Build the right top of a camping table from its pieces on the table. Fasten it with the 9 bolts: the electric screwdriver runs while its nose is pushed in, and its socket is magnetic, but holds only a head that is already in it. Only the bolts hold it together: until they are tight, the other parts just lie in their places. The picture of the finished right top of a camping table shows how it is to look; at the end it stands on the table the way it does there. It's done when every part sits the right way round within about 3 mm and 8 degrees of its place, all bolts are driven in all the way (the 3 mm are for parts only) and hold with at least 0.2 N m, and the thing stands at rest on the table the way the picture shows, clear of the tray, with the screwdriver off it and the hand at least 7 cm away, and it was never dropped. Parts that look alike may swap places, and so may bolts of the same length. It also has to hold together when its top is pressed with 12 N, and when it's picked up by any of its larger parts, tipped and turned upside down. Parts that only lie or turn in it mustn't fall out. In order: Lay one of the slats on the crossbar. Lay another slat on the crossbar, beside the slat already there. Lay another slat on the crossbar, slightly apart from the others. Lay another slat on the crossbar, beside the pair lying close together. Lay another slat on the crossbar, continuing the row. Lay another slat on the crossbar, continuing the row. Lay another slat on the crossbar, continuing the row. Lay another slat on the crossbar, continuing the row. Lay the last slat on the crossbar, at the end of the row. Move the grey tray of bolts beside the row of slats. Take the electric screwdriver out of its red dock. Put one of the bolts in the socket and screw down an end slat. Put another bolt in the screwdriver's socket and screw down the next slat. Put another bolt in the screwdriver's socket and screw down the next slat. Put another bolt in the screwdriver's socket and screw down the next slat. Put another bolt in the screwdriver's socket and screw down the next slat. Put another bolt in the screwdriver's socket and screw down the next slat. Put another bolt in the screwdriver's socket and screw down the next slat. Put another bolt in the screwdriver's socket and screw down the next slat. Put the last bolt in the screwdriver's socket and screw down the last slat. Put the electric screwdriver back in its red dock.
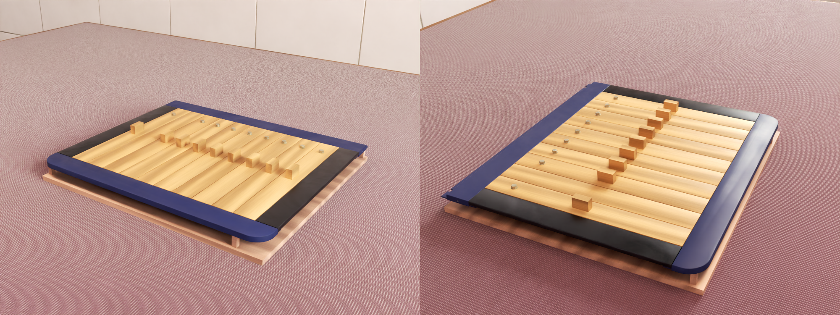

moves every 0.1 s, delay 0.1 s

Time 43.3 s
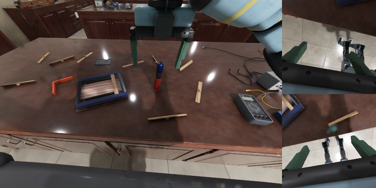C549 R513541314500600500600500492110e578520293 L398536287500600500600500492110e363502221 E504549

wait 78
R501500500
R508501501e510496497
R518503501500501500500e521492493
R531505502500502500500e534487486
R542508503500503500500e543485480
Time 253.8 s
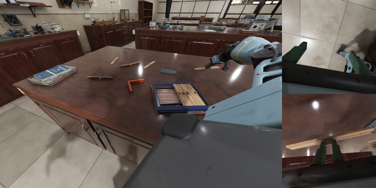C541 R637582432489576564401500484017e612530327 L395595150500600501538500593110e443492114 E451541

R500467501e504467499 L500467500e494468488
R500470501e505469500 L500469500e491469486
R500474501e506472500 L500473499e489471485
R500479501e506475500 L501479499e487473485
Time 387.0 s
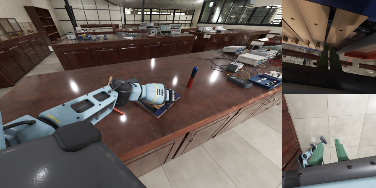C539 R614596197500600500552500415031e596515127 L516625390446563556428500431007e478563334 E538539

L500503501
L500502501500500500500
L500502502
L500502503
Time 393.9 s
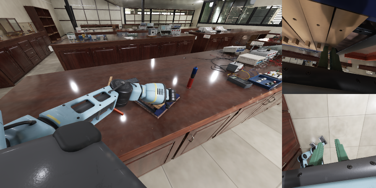C539 R614596197500600500552500415031e597515127 L516625391447564555428500431007e479563334 E538539

L499502502500500500515
L499502502500500500509
hold
L500501500
hold
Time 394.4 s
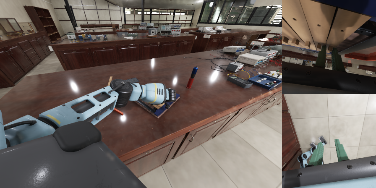C539 R614596197500600500552500415031e596515127 L516626391447564555428500430016e479563334 E538539

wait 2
L500500500
L499496500
L499488501
L496481503500501499500
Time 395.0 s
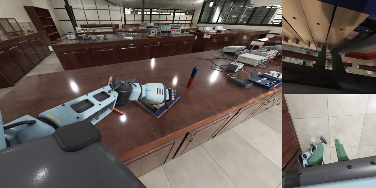C539 R614596197500600500552500415031e596515127 L516624391447564555428500431016e478563334 E538539

L487478508499503499500
L476478514499505500526
L467481520500506500500
L460483524500507500500
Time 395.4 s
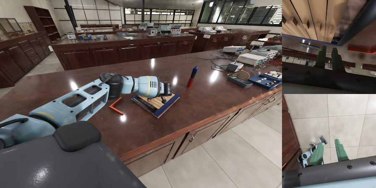C539 R614596197500600500552500415031e596515127 L509615396450565558424500435023e469557339 E538539

L458483526500508500500e451482510
L459484526500509499500
L460485525500508500500
L461486524500508500500
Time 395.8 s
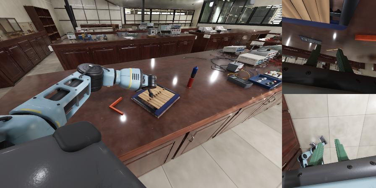C539 R614596197500600500552500415031e596515127 L491607407458565563417500445042e448549343 E538539

L460486524500508500500
L458485525500508500500
L458484525500508500500e461490493
L457484525501509500500
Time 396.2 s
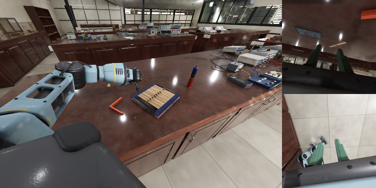C539 R614596197500600500552500415031e596515126 L473601418466565568411500455042e430546343 E538539

L458484526501509500500
L458484526501508500500
L458485526501508500500
L458485526501508500500
